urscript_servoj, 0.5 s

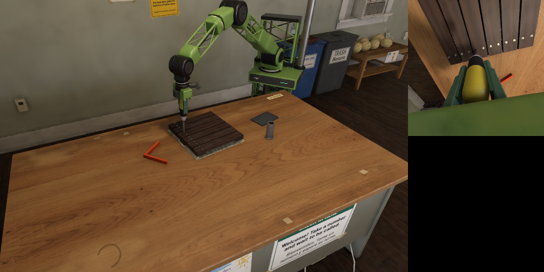R joints 11 53 64 0 64 21, 1051 -186 168, 0 -1 -100, 51 86 -1, 33. Torso joints 569. Base. Camera 2145 478 876, -74 -37 -56, -44 90 -1
servoj([0.1840, 0.9168, 1.1151, -0.0081, 1.1085, 0.3588])
rq_move(174)
set_torso([0.569])
set_base([0.000, 0.000, 0.0000])

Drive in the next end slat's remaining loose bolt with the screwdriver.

servoj([0.1849, 0.9224, 1.1161, -0.0037, 1.1056, 0.3565])
rq_move(254)
